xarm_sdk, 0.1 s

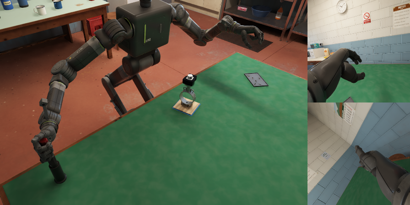R 419 -747 214, 96 26 9, 25 -96 12, 0, tips 64 95 80, 22 54 81, 5 50 78, -12 50 78, -30 58 83. L 527 339 288, 75 -29 -60, -66 -41 -63, 36, tips 15 -21 125, 24 -72 125, 6 -72 125, -10 -40 66, -21 -39 60. Base. Camera 1007 -841 835, -57 52 -64, 67 74 0
right.set_servo_cartesian([418.8, -747.4, 214.4, 52.6, -81.1, 142.0])
right.set_gripper_position(0)
right.move_thumb(64.3, 95.4, 79.9)
right.move_index(22.4, 54.3, 81.1)
right.move_middle(5.0, 49.8, 77.9)
right.move_ring(-12.0, 50.1, 78.2)
right.move_little(-30.3, 57.8, 83.1)
left.set_servo_cartesian([526.7, 339.1, 287.8, -133.6, -30.2, -85.8])
left.set_gripper_position(318)
left.move_thumb(15.0, -21.4, 124.6)
left.move_index(23.7, -72.1, 125.3)
left.move_middle(6.4, -72.5, 125.5)
left.move_ring(-9.6, -40.2, 66.0)
left.move_little(-21.4, -39.3, 59.6)
base.move(0.0, 0.0, 0.0)

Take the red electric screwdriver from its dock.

right.set_servo_cartesian([419.2, -748.0, 221.9, 54.3, -81.2, 140.4])
right.move_thumb(64.0, 95.5, 79.9)
right.move_index(22.4, 53.3, 79.1)
right.move_middle(5.0, 49.1, 75.1)
right.move_ring(-12.0, 49.2, 76.2)
right.move_little(-30.3, 57.3, 82.7)
left.set_servo_cartesian([526.6, 339.1, 287.8, -133.6, -30.3, -85.8])
left.set_gripper_position(315)
left.move_thumb(15.0, -21.3, 124.6)
left.move_middle(6.4, -72.7, 125.5)
left.move_ring(-9.6, -40.2, 66.1)
left.move_little(-21.3, -39.3, 59.7)
base.move(-0.1, -0.1, 0.0)
